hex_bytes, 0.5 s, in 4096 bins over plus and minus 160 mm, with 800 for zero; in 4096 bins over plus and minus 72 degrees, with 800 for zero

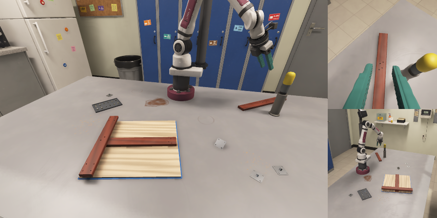R 483 212 721, 58 79 20, 33 0 -94, 34. Camera 434, -1 52 85, 100 2 0

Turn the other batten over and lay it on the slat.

309801A2E7FB611806295
